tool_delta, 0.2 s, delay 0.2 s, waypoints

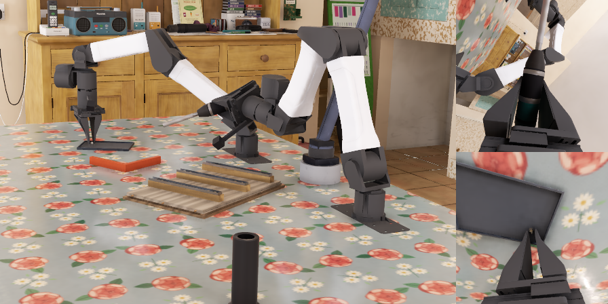R -389 458 2136, 0 100 0, -92 0 -38, 11. L -19 314 1891, -55 -9 83, -35 -88 -33, 34. Camera 473, 0 22 98, 100 -2 0

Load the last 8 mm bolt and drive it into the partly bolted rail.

R500499500501501500489 L499501499500498499491
